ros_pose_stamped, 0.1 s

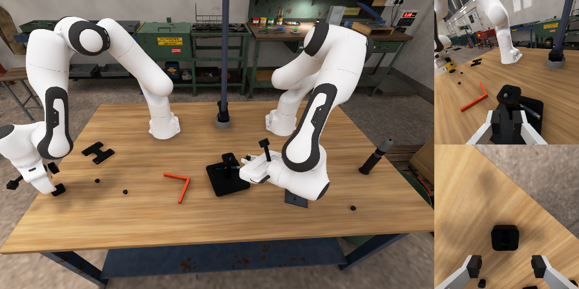R 458 -778 64, 0 -1 -100, -79 -62 0, 65. L 485 49 202, -69 -68 -22, -65 73 -20, 15. Camera 991 -105 770, -72 5 -69, 6 100 1
right_pose: {position: {x: 0.4578, y: -0.7785, z: 0.0643}, orientation: {x: 0.899, y: -0.438, z: 0.003, w: 0.004}}
right_gripper: {position: 0.0647}
left_pose: {position: {x: 0.4845, y: 0.0494, z: 0.2015}, orientation: {x: 0.219, y: -0.750, z: 0.296, w: 0.550}}
left_gripper: {position: 0.0150}

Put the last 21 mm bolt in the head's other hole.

right_pose: {position: {x: 0.4578, y: -0.7785, z: 0.0644}, orientation: {x: 0.899, y: -0.438, z: 0.003, w: 0.004}}
left_pose: {position: {x: 0.4916, y: 0.0730, z: 0.2027}, orientation: {x: 0.084, y: -0.811, z: 0.358, w: 0.455}}
